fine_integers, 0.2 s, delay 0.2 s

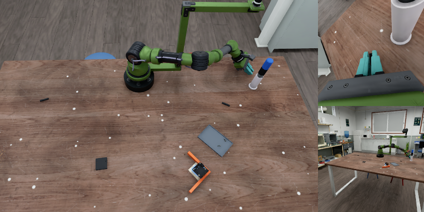R -32 649 22, 22 69 -69, 85 -48 -22, 9. Camera 773 56 1013, -51 4 -86, 4 100 2
-3202,64911,2196,-21866,-11373,-7439,939

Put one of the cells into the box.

-3026,63254,4534,-21753,-11513,-7554,685
